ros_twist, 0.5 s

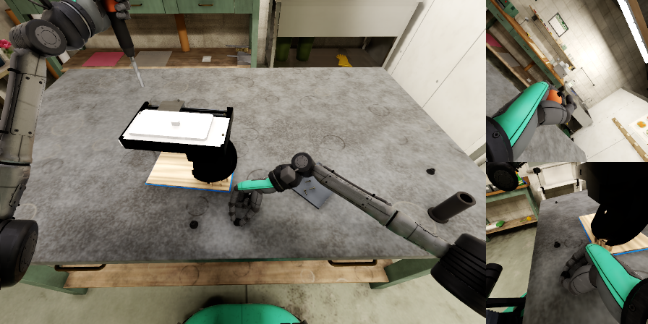R 371 8 16, -62 36 -70, 50 87 0, 3, tips 15 33 124, 16 58 125, 7 45 65, -10 42 58, -22 41 52. L 688 207 440, 50 -86 7, -86 -50 -8, 0, tips 36 -64 103, 20 -36 70, 6 -35 70, -9 -32 64, -22 -32 60. Base. Camera 137 -1 530, 64 -1 -77, -1 -100 0

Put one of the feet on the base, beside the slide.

right_twist: {linear: {x: -0.007, y: 0.003, z: 0.014}, angular: {x: -0.39, y: -0.66, z: 0.00}}
right_gripper: {position: 0.000}
right_thumb: {thumb_x: 0.000, thumb_y: 0.000, thumb_z: 0.000}
right_index: {index_x: 0.000, index_y: 0.000, index_z: 0.000}
right_middle: {middle_x: 0.000, middle_y: 0.000, middle_z: 0.000}
right_ring: {ring_x: 0.000, ring_y: 0.000, ring_z: 0.000}
right_little: {little_x: 0.000, little_y: 0.000, little_z: 0.000}
left_twist: {linear: {x: 0.000, y: 0.000, z: 0.000}, angular: {x: 0.00, y: 0.00, z: 0.00}}
left_gripper: {position: 0.000}
left_thumb: {thumb_x: 0.000, thumb_y: 0.000, thumb_z: 0.000}
left_index: {index_x: -0.001, index_y: 0.000, index_z: -0.002}
left_middle: {middle_x: 0.000, middle_y: 0.000, middle_z: 0.000}
left_ring: {ring_x: 0.000, ring_y: 0.000, ring_z: 0.000}
left_little: {little_x: 0.000, little_y: 0.000, little_z: 0.002}
cmd_vel: {linear: {x: 0.000, y: 0.000}, angular: {z: 0.000}}
